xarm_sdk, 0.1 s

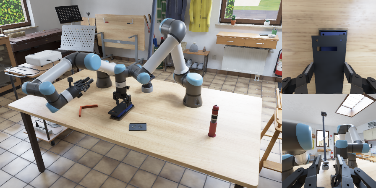R 561 -151 282, -88 32 34, 34 94 0, 40. L 395 -10 58, -3 -1 -100, 0 100 -1, 71. Camera 1565 768 819, -79 -42 -44, -46 89 -2
right.set_servo_cartesian([561.5, -150.5, 281.7, -0.2, -70.1, -19.8])
right.set_gripper_position(398)
left.set_servo_cartesian([394.6, -9.6, 57.9, -179.5, -1.5, 179.8])
left.set_gripper_position(709)

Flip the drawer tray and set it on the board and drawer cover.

right.set_servo_cartesian([561.5, -150.4, 281.9, -0.2, -70.1, -19.8])
left.set_servo_cartesian([389.4, -4.1, 55.9, -179.5, -2.0, 179.8])
left.set_gripper_position(652)
